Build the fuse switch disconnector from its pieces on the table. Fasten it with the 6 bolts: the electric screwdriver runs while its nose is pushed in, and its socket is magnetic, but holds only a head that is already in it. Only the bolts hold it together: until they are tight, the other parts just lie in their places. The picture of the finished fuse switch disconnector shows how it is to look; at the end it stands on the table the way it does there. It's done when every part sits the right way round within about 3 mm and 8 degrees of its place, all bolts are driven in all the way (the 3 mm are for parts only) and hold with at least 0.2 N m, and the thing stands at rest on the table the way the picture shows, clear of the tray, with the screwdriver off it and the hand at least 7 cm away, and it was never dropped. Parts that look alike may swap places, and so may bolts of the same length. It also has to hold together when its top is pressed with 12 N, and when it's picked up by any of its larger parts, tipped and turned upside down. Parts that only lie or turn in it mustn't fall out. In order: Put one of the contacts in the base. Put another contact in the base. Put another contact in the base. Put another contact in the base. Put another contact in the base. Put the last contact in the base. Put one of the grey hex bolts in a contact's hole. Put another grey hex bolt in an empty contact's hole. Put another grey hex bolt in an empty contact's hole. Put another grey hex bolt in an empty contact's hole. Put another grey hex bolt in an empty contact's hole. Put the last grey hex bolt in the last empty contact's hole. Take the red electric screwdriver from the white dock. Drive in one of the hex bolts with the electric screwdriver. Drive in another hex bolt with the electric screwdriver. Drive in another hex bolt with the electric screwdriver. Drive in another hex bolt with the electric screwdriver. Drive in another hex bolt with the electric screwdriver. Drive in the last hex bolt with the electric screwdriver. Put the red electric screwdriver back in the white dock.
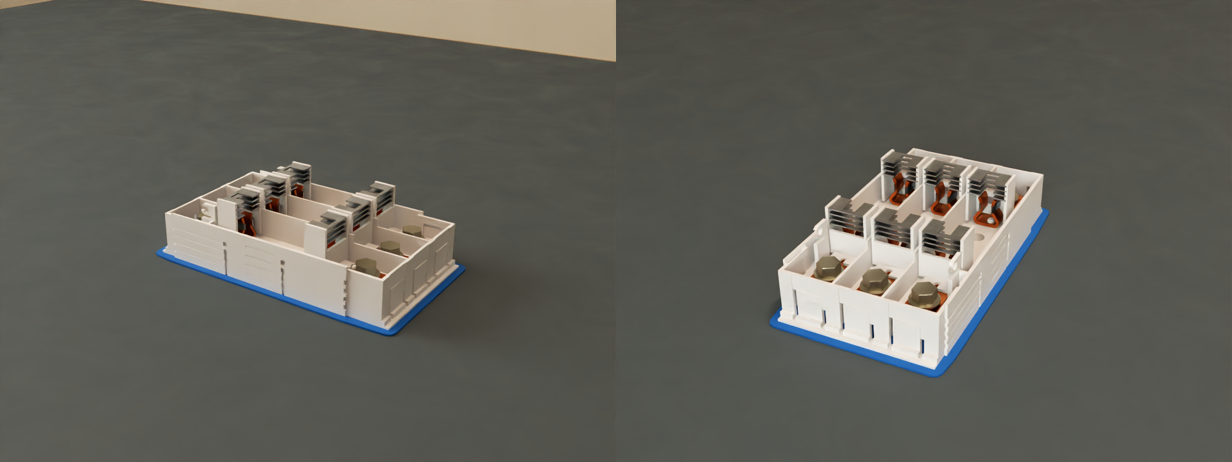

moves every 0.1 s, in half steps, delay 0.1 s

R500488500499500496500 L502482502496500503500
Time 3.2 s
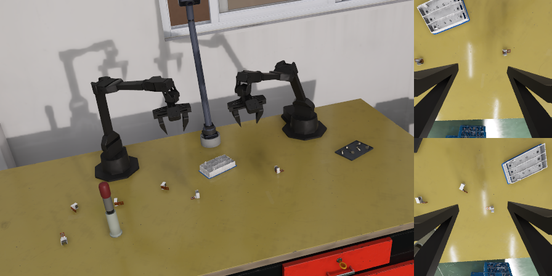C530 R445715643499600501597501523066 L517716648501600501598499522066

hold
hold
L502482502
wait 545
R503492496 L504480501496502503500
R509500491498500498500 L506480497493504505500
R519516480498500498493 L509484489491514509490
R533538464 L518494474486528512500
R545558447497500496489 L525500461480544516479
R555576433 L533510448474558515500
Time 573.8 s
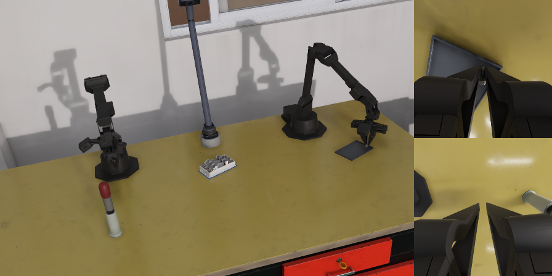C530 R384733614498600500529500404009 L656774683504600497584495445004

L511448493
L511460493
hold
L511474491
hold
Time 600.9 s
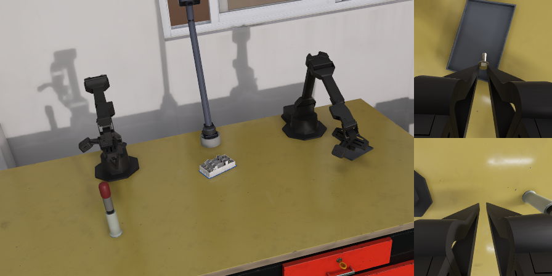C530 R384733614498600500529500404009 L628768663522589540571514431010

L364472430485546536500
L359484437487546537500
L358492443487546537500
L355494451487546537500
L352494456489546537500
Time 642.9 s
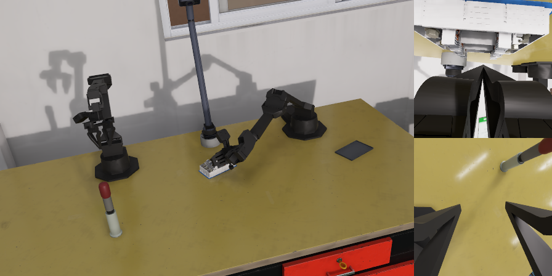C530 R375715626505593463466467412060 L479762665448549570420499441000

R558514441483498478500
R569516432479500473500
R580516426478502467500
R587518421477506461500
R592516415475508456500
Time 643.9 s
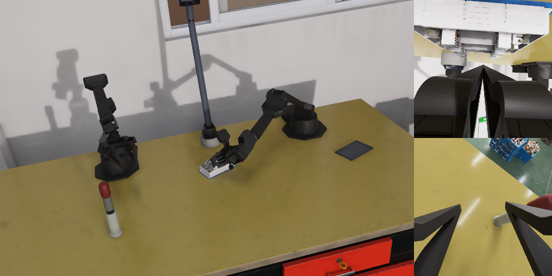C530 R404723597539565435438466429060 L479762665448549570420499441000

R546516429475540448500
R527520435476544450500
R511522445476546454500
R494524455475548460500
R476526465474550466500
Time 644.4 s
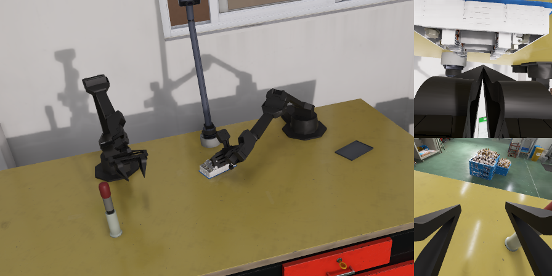C530 R412728584535540416412483455060 L479762665448549570420499441000

R465524475473550472500
R455524486473550476500
R448520497472548482500
R445516507474546486500
R444512513475542493500
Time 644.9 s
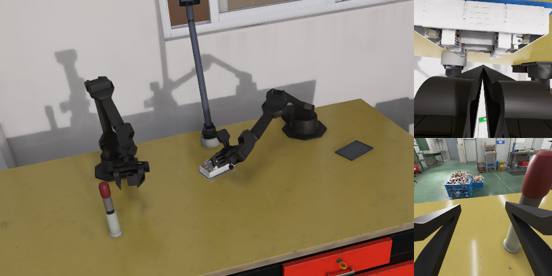C530 R404734580509520402401495490060 L479762665448549570420499441000

R447508517474538495500
R453504522476532497500
R459500523478526499500
R467498522482522502500
R473496519486516502500
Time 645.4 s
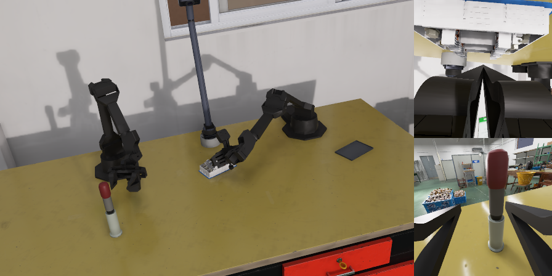C530 R394736583486504401401499514060 L479762665448549570420499441000

R482494516490512503500
hold
hold
hold
hold
hold
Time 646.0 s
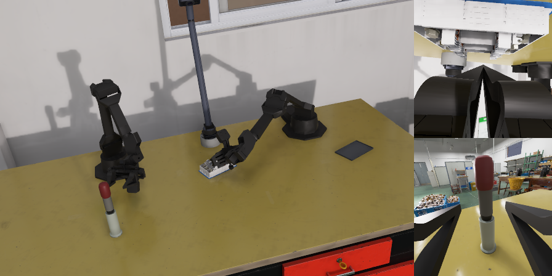C530 R391736585479499402402498521060 L479762665448549570420499441000

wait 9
R503496496
R502494488
R499494476
R493492461
R487492448
R484494437
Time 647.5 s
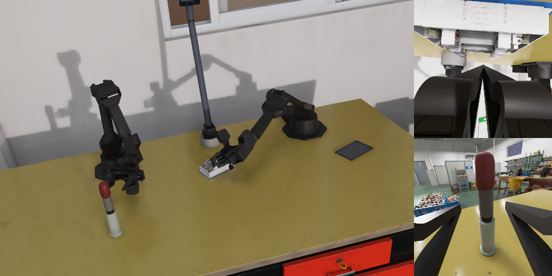C530 R390737582479500402402497521060 L479762665448549570420499441000

R483494433
R484492435498502500500
R487490444
R492490453
R495490463
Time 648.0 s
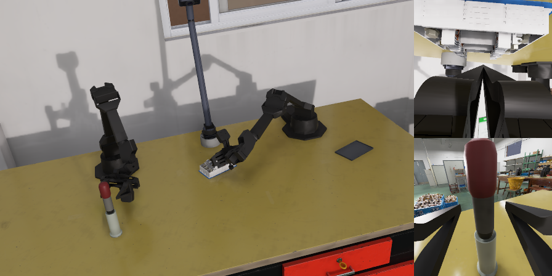C530 R387737571478500402402497522060 L479762665448549570420499441000

R496488471
R499488480
R500488484
hold
hold
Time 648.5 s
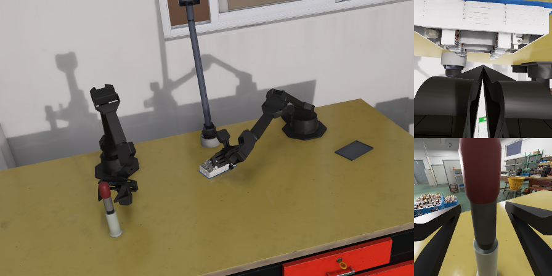C530 R386738567478501402402497522060 L479762665448549570420499441000

hold
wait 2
R501488494496500497460
R501488494496500497460
R501488494496500497460
R501488494496500499460
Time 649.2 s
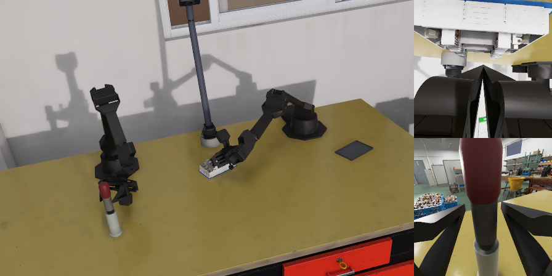C530 R386738567478501402402497522044 L479762665448549570420499441000

R501488494496500499461
hold
R503486494
R503472496492500499500
R501452496488500496500
R501438496486500496500
R499428496
R498412498
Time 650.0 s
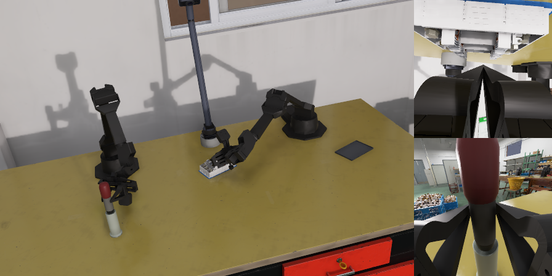C530 R385737567478501402402497522032 L479762665448549570420499441000

R496404497
R494388497488502496500
R494374499
R494360499
R494354501
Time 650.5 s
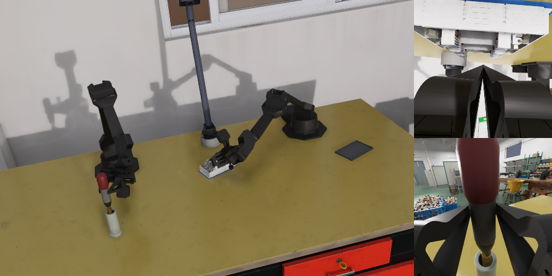C530 R385726567478499403403496522032 L479762665448549570420499441000

R494356501
R496366503
R495386505
R495410505
R495430505
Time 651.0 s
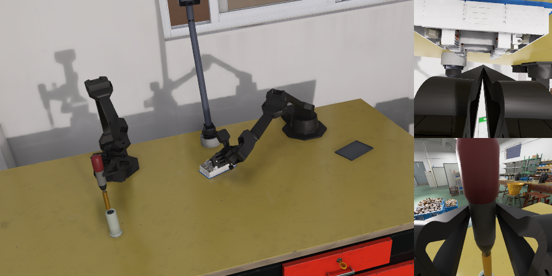C530 R385707567478499403403496523032 L479762665448549570420499441000

R497444504488500496500
hold
hold
hold
hold
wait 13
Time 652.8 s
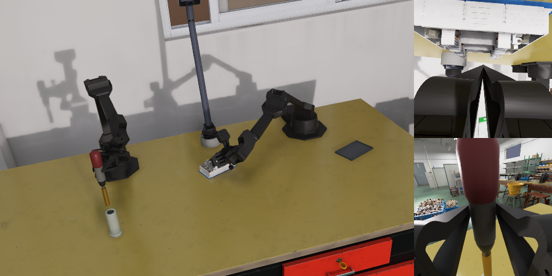C530 R385704567478499403403497522032 L479762665448549570420499441000

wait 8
R497454506
R501458510
R510460519490498499500
R532458536490492499500
R555458558492484499500
R576456579492478497500
R588456594492474497500
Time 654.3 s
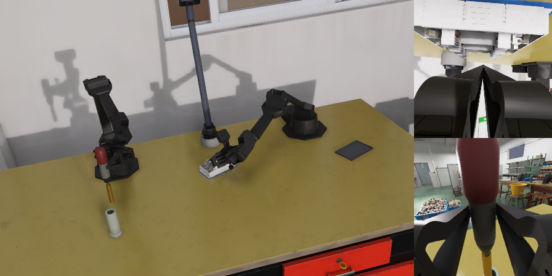C530 R390703572482499402402496518032 L479762665448549570420499441000

R589460604492470497500
R587464608493468495500
R583472608493466495500
R587480602495466495500
R597496593496464497500
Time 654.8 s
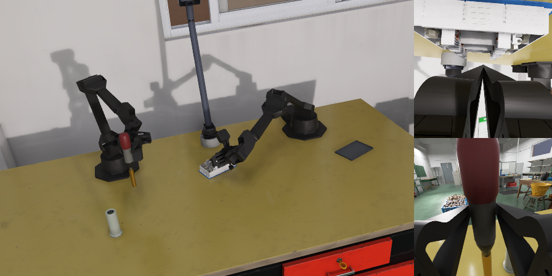C530 R409701591504499400400497496032 L479762665448549570420499441000

R605508588498462500500
R607510591496462499500
R605506594496460499500
R602504600494460499500
R595506605496460497500
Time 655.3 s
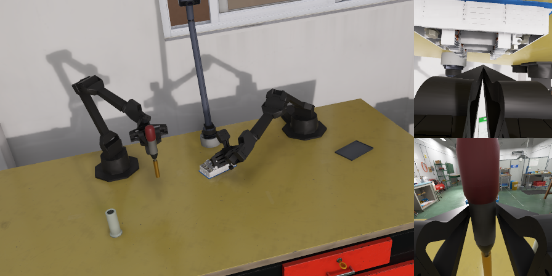C530 R430706610530500405405497470032 L479762665448549570420499441000

R591506609496460497500
R586506610496460497500
R589504608495460495500
R591502607495462493500
R596508599495462493500
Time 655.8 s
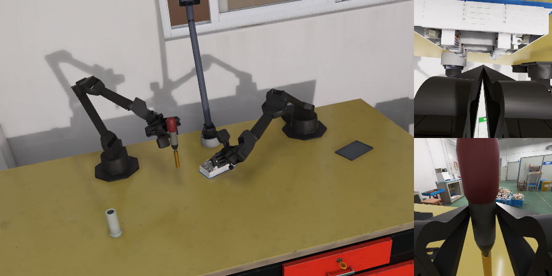C530 R449710631556499417417498445032 L479762665448549570420499441000

R600512596495464495500
R603512592497466494500
R601514592497468494500
R591514589497470494500
R576512579497474494500
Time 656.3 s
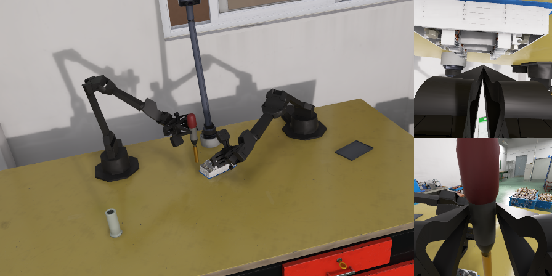C530 R467717650574500432432498426032 L479762665448549570420499441000

R555502558497480494500
R536490535
R520482517
hold
hold
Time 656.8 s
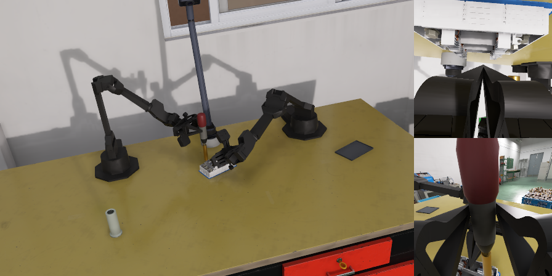C530 R475722659580500440440497420032 L479762665448549570420499441000

R507474505
hold
hold
hold
hold
hold
R507474505
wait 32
R503480504
R497486506497500492500
R489498509494500487500
R478510515490498485500
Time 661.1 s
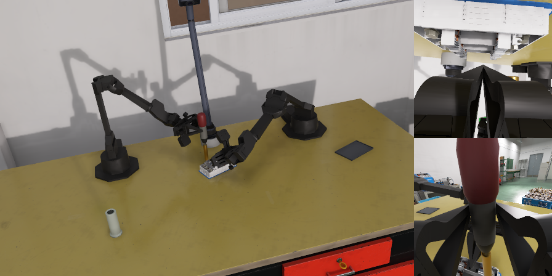C530 R476722659580499440440498420031 L479762665448549570420499441000

R473516521488496482500
R473514523488496480500
R479508519
R486500514493496489500
hold
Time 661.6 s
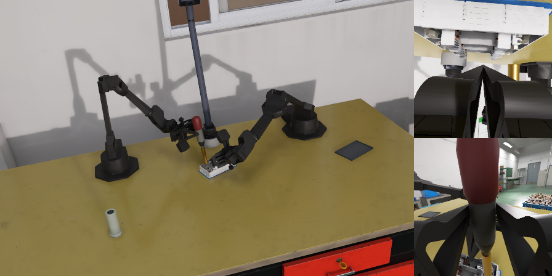C530 R471727662580489441440500420031 L479762665448549570420499441000

hold
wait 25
R502488502
hold
R506490501499500494500
R508492499
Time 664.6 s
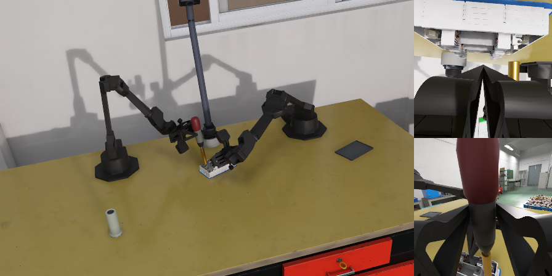C530 R470728662580488442441499419031 L479762665448549570420499441000

R510496499497502492500
R512498500
R510496499
R510494501
R508490501
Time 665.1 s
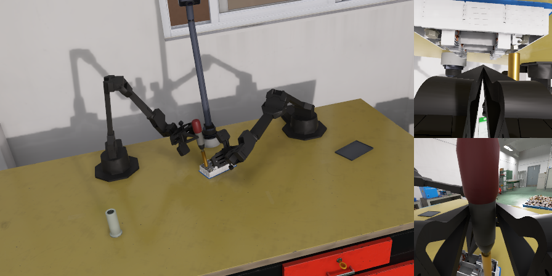C530 R470731662580487441441499420031 L479762665448549570420499441000

R506488501499500494500
R502490500499500496500
R500494500
R498496498500500498500
R497496496
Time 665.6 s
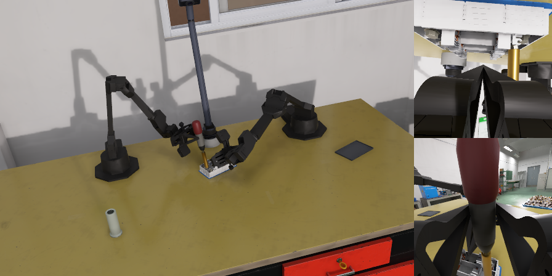C530 R471732662580487441441499420031 L479762665448549570420499441000

R495498493
R493496491500502500500
R491486489501504496500
R491478489
R491476489499504494500
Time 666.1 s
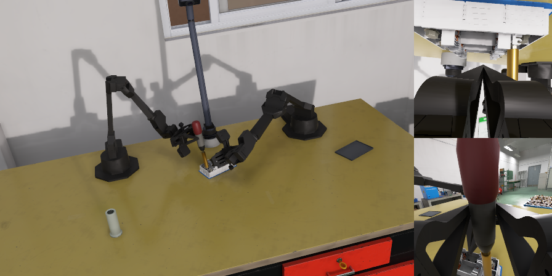C530 R470732662580487442441500419031 L479762665448549570420499441000

R493478491
hold
hold
hold
hold
hold
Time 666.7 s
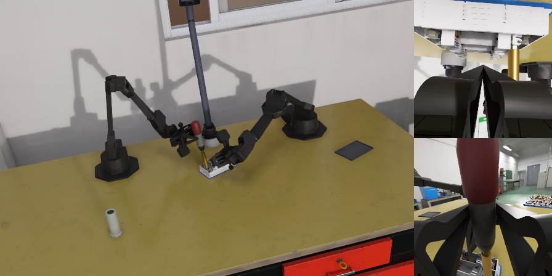C530 R470732662580487441441501420031 L479762665448549570420499441000

hold
hold
R495476493499502494500
R497482494499502496500
R499494494498502500500
R499504494497502504500
